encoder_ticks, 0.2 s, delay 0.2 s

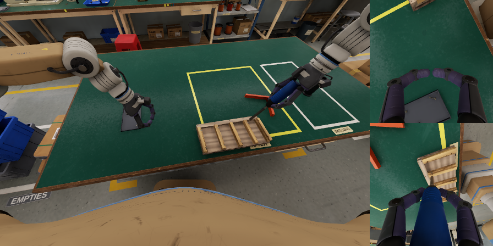R joints 119 48 -120 80 -74 38 -46, 430 -345 168, -5 35 -93, -98 15 11, 24, tips 0 -20 146, 0 21 147. L joints 94 34 -99 98 -61 13 142, 400 143 74, -6 -40 -92, -97 23 -4, 4, tips 0 10 130, 0 -10 130. Torso joints 433. Base. Head 0 57. Camera 99 -1 528, 54 0 -84, 0 -100 0
3401,2591,683,2962,1206,2478,1521,24,0,-20,146,0,21,147,3116,2438,917,3162,1350,2195,3664,4,0,10,130,0,-10,130,433,0,0,2048,2048,2697

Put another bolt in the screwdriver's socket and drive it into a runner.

3404,2582,744,3063,1206,2438,1642,9,0,7,133,0,-18,124,3221,2335,759,3146,1258,2145,3353,7,0,12,130,0,-12,130,441,0,0,2048,2048,2697
